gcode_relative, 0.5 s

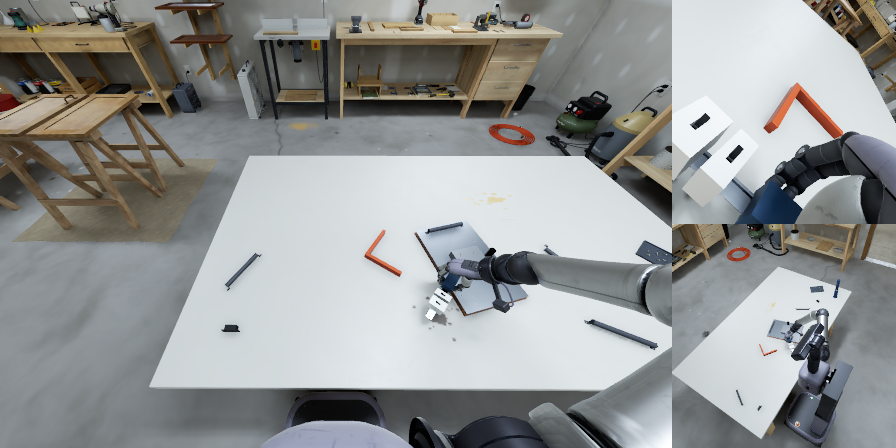R 422 -321 829, -4 3 -100, 66 76 0, 23, tips 12 21 104, 20 57 105, 6 57 105, -9 36 47. Base. Head 0 50. Camera 128 -3 1438, 65 0 -76, 0 -100 0

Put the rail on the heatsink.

G91 G1 X8.8 Y-97.5 Z0.2 A0.2 B0.8 C-19.9 S8.7
